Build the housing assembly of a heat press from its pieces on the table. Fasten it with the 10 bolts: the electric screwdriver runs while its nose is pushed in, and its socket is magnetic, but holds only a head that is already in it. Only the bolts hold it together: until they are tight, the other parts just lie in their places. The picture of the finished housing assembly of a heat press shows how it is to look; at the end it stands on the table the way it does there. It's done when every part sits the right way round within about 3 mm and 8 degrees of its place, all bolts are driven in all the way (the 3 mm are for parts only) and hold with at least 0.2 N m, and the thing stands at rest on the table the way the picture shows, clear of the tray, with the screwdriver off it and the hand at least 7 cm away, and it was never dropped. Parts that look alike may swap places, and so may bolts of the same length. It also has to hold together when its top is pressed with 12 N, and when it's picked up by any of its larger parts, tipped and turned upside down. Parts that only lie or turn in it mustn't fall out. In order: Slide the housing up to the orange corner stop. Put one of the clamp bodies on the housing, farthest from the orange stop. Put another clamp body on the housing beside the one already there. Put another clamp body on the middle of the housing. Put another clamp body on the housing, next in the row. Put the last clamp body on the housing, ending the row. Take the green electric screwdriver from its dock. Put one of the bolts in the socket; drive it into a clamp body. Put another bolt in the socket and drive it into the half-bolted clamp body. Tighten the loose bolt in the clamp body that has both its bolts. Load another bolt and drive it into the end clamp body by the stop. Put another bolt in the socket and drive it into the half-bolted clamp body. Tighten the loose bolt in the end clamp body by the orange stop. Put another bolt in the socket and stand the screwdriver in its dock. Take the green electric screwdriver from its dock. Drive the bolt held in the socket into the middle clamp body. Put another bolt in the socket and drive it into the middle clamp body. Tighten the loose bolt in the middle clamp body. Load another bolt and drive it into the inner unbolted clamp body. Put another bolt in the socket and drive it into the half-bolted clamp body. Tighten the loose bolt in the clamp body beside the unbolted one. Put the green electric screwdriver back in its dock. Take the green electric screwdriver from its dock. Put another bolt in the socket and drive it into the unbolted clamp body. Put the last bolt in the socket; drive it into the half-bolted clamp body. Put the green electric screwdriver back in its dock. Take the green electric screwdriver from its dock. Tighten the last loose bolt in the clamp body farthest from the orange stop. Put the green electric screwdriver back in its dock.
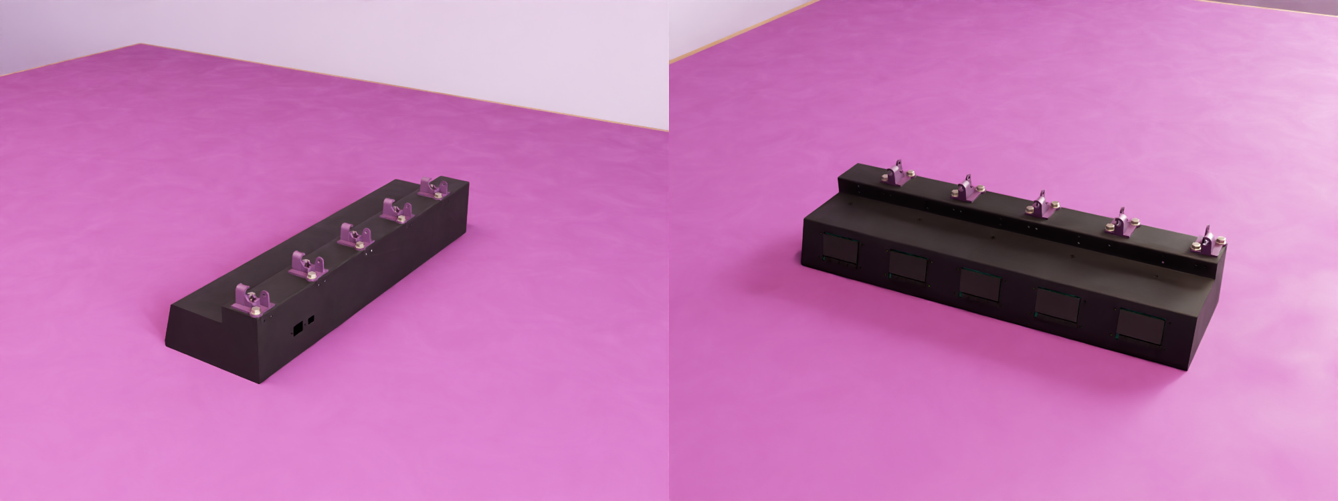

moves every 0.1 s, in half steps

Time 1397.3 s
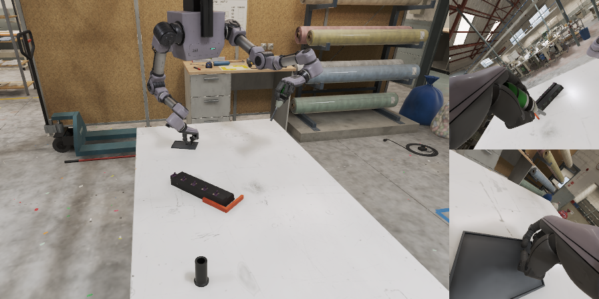C527 R455710676512599503562490577000t515536608i522557610m505543574r489540566l473537559e400633717 L570616608462590478576544548029t515479624i522435625m505436625r488457556l472460551e559587689

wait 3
R500500500 Lt503468490
hold
hold
R500502500
hold
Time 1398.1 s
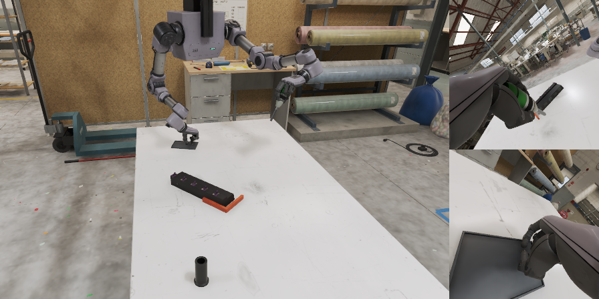C527 R455710676512599503562490577000t515536608i522557610m505543574r489540566l473537559e400633717 L570616608462590478576544548029t515479624i522435625m505436625r488457556l472460551e559587689

R500502500
R500504500 Lm500518490
hold
R500502500
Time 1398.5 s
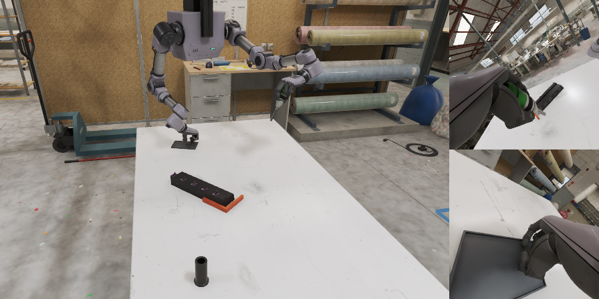C527 R455711676512599503562490577000t515536608i522557610m505543574r489540566l473537559e401633717 L570616608462590478576544548029t515480624i522435625m505436624r488457556l472460551e559587689

R500502500 Lt503467490i499520492
R500502500 Lm500519490
R501502499 Lt504466489i499521492
R501502499
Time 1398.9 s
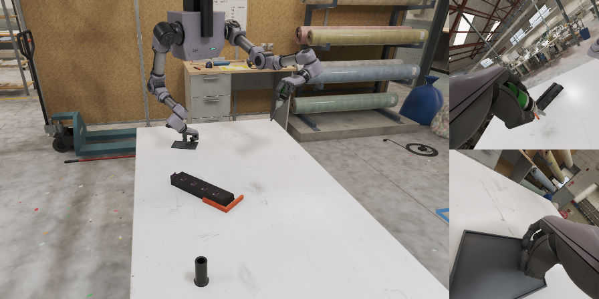C527 R455711676512599503562490577000t515536608i522557610m505543574r489540566l473537559e401633717 L570616608462590478576544548029t515480624i522436625m505436624r488457556l472460551e559587689

R500504500
R500504500t500499501 Li499520492
R500500500 Lt504467489
hold
hold
Rt500499501
hold
hold
Rt500498502 Lt504466489
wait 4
Rt500500501i500499500
Rt500504500i499495500
R500502500500502500500
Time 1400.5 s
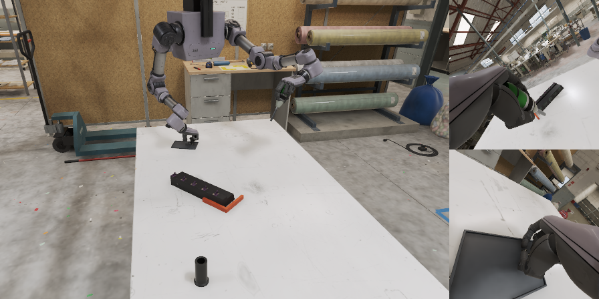C527 R455711676512599503562490577000t515537609i522556610m505543574r489540566l473537559e400633717 L570616608462590478576544548029t515480624i522436625m505436624r488457556l472460551e559587689

Rt500504500i499495500
R500502500500500500500t500504500i500496500
Rt500500499i500499499
Rt501501499i500498498m500500498r500501498l500501498 Lm500518491
